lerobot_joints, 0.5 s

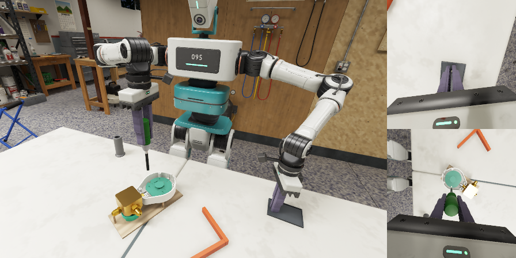R joints 92 12 -83 74 -90 98 -29, 513 -34 245, -1 0 -100, 100 2 -1, 33. L joints 66 71 -92 97 -102 66 -50, 407 415 15, 0 0 -100, -98 -20 0, 6. Torso joints 385. Base. Camera 933 280 540, -84 -30 -45, -36 93 4
{"right_j1.pos": 92.4, "right_j2.pos": 12.1, "right_j3.pos": -83.4, "right_j4.pos": 74.0, "right_j5.pos": -89.7, "right_j6.pos": 97.5, "right_j7.pos": -28.9, "right_grip.pos": 26, "left_j1.pos": 65.5, "left_j2.pos": 71.2, "left_j3.pos": -92.3, "left_j4.pos": 97.1, "left_j5.pos": -101.8, "left_j6.pos": 65.7, "left_j7.pos": -49.7, "left_grip.pos": 5, "t1.pos": 385.4, "forward.pos": 0.0, "left.pos": 0.0, "turn_left.pos": 0.0}

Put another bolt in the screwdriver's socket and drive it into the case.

{"right_j1.pos": 92.4, "right_j2.pos": 12.1, "right_j3.pos": -83.4, "right_j4.pos": 74.0, "right_j5.pos": -89.7, "right_j6.pos": 97.5, "right_j7.pos": -28.7, "right_grip.pos": 0, "left_j1.pos": 65.6, "left_j2.pos": 70.0, "left_j3.pos": -92.1, "left_j4.pos": 95.4, "left_j5.pos": -101.3, "left_j6.pos": 66.0, "left_j7.pos": -50.4, "left_grip.pos": 5, "t1.pos": 385.4, "forward.pos": -0.1, "left.pos": 0.0, "turn_left.pos": 0.0}
